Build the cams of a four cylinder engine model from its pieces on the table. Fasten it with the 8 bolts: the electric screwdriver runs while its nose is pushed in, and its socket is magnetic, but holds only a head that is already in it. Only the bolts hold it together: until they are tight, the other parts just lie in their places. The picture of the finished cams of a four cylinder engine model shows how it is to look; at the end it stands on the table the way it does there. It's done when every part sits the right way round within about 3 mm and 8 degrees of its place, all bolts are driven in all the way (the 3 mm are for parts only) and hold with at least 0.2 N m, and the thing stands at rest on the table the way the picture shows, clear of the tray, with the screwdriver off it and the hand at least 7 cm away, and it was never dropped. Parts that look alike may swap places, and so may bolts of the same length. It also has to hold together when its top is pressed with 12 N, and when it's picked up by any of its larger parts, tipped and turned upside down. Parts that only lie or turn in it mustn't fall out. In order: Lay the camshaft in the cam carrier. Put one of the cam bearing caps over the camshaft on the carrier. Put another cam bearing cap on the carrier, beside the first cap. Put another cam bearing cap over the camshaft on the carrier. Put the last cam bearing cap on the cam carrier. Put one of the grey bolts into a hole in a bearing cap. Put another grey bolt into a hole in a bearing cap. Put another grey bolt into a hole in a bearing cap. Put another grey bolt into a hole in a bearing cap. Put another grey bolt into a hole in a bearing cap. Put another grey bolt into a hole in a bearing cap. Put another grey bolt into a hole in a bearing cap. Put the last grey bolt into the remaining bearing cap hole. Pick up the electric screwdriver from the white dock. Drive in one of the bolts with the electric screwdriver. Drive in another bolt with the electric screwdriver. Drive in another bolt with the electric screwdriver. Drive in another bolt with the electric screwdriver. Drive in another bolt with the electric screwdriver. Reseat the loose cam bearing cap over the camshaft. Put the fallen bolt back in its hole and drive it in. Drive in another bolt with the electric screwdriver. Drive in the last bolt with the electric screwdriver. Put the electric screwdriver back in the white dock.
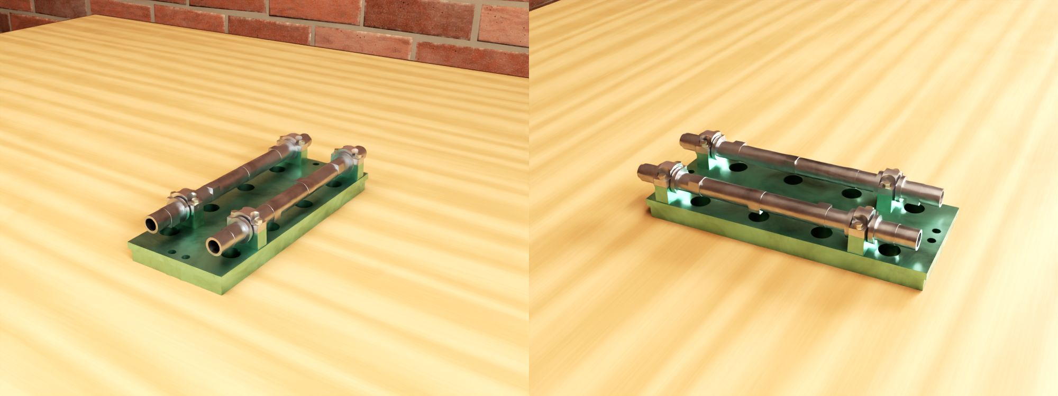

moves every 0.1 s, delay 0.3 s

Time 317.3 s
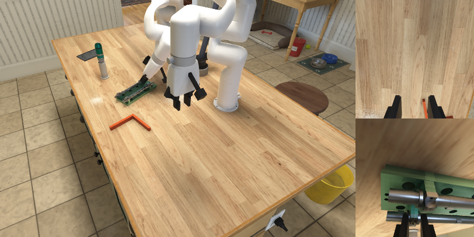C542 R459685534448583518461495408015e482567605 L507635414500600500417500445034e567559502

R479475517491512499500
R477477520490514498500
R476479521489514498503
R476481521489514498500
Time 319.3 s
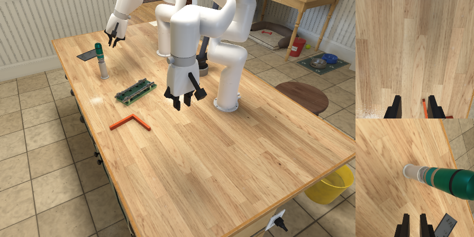C542 R412654576459591492409459504013e496562660 L507635414500600500417500445034e567559502

R475504521489514502500
R475505521489515502496
R476507522488515501500
R475507522488514502500
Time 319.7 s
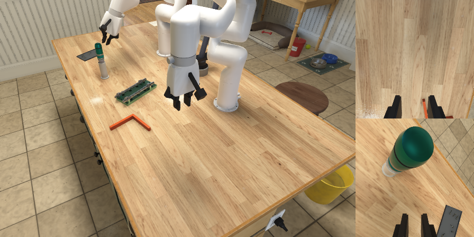C542 R403655584456589487412461527016e498562659 L507635414500600500417500445034e567559502

R475510523489514502500
R476511521489514502500
R474512522488514502500
R474513522488514503500
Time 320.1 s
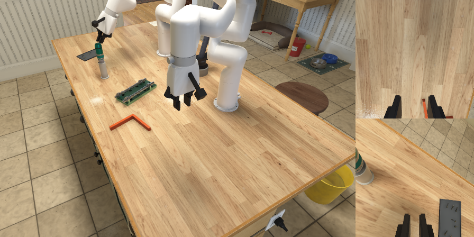C542 R390658595450585482423467555012e496561654 L507635414500600500417500445034e567559502

R474515523488514503500
R474518521487513503500
R473519522488514503500
R473522522488514503500
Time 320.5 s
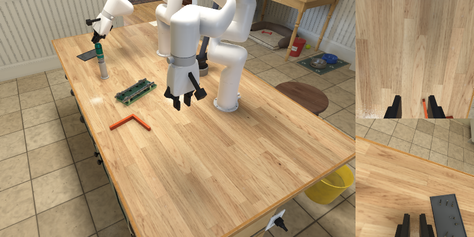C542 R380663605443580479439476575012e485558644 L507635414500600500417500445034e567559502

R475525520489513504500e446516493
R477528517491511504500
R480526511493508503500
R483522509494506502500
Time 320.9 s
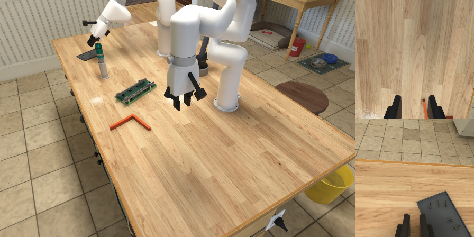C542 R369671614436573477456489589012e466561638 L507635414500600500417500445034e567559502

R489516504496503502500
R494511501499501501500
R496507500
R498502499
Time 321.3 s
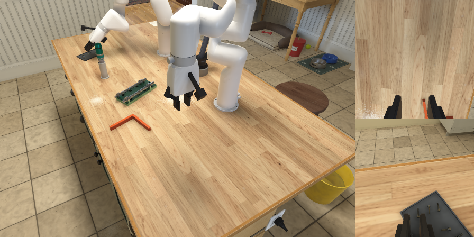C542 R360682620430568478469499595012e446570637 L507635414500600500417500445034e567559502

hold
hold
R500500500
hold
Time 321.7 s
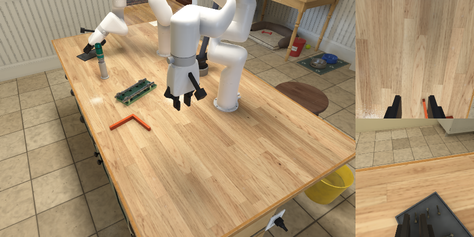C542 R358686621429567478470500595012e441573636 L507635414500600500417500445034e567559502

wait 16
R499501500
R498502500
R497504500
R494506499500499500500
R493508499
R493510499500498500500
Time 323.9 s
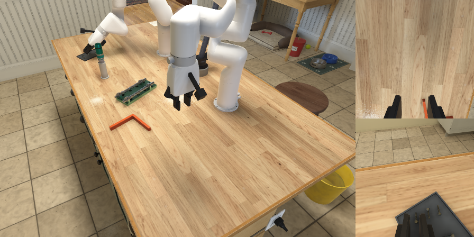C542 R357686620429567478470500595012e441573636 L507635414500600500417500445034e567559502

R494511498
R495510499
R497509499
R499507500
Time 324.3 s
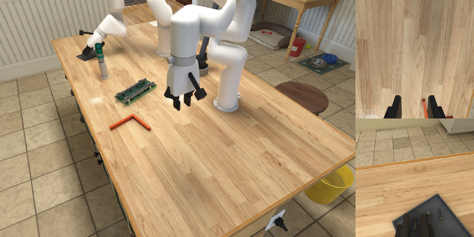C542 R355690620430567477468500595012e437576636 L507635414500600500417500445034e567559502

R500505500
R500502500
R500502500
hold
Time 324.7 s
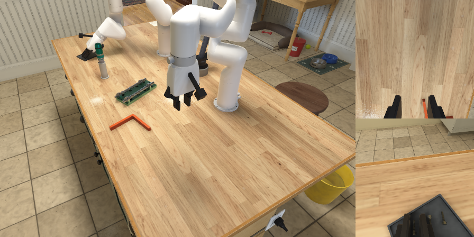C542 R353694620430567476468500595012e433580636 L507635414500600500417500445034e567559502

R500502500500500500494
R500502500500500500494
R500502500500500500494
hold
R501500501
R501502501
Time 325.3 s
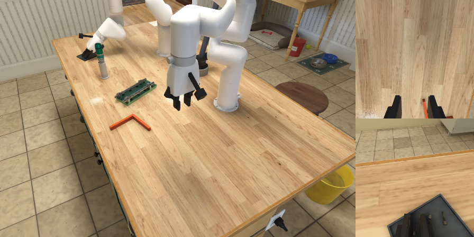C542 R353694620430567476467500595012e432580636 L507635414500600500417500445034e567559502

hold
R500502500
hold
hold
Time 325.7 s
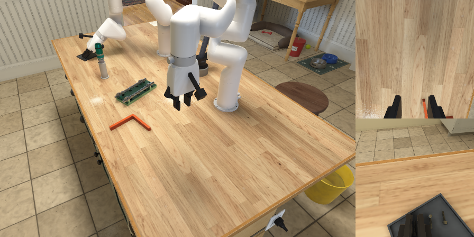C542 R353694620430567476467500595006e432580636 L507635414500600500417500445034e567559502

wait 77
R501500500
R500498499
R498494496499500499500
R495489491499500498500
R491484486498501497500
R489483478497502496500
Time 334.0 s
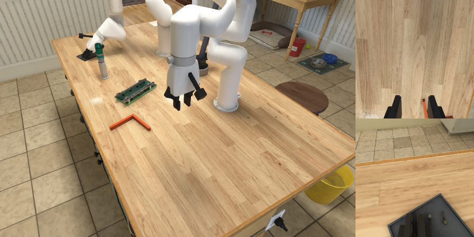C542 R353694620430567476468500595006e433580636 L507635414500600500417500445034e567559502

R487482471497503495500
R486483463496504493500
R486482458495504492500
R490486457495504492500
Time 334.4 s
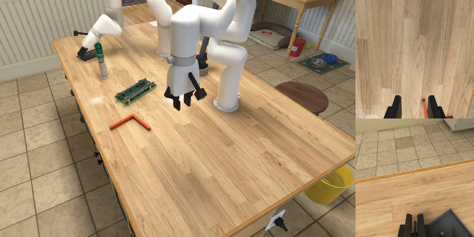C542 R349687612433569475470505595006e438575636 L507635414500600500417500445034e567559502

R493486454495505492500
R497487453496505492500
R500487454496505492500
R503489454496505492500
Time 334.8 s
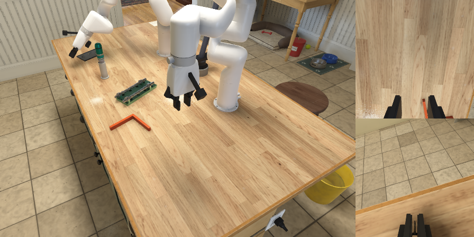C542 R343680594439575473477516596006e442572633 L507635414500600500417500445034e567559502

R506491454496505492500
R509491453496504492500
R512492455496505492500
R515493454495505492500
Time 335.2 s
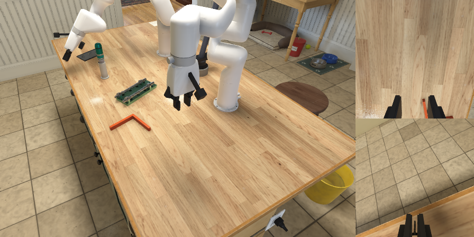C542 R344675573447580472487525596006e445571626 L507635414500600500417500445034e567559502

R518494455495505491500
R520494456496505491500
R523494455496505490500
R526496457496505490500
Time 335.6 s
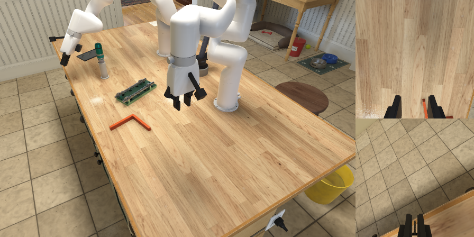C542 R349672553455584470497533594006e447572619 L507635414500600500417500445034e567559502

R527497460496505490500e501503492
R531498461496504489500
R534499463496505488500
R536498464496505487500
